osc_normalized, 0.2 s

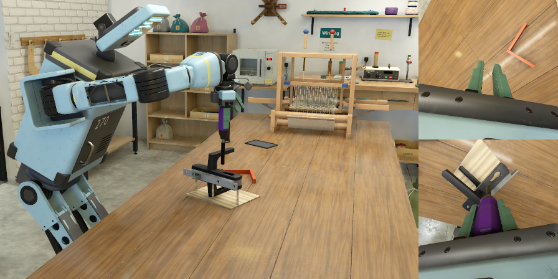R 555 -12 285, 1 0 -100, 50 -87 0, 33. L 541 348 279, 57 0 -82, -71 -50 -49, 17. Base. Camera 906 -1600 637, -24 94 -24, 97 25 1

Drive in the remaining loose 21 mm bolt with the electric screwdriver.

[-0.007, -0.003, -0.021, 0.000, 0.000, 0.000, 1.00, 0.000, 0.000, 0.000, 0.000, 0.000, 0.000, 0.69, 0.000, 0.000, 0.000]
